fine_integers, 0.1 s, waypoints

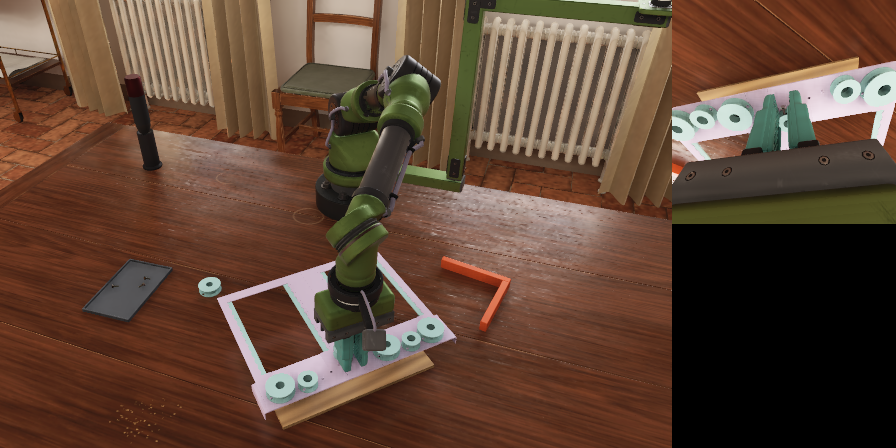R 511 178 856, -3 -4 -100, 70 -71 1, 14. Camera 1028 359 1478, -76 -30 -58, -35 93 -1
51117,17777,85596,28837,11859,-570,1408

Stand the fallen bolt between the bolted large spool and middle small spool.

50869,17974,84867,28942,11608,-573,1108
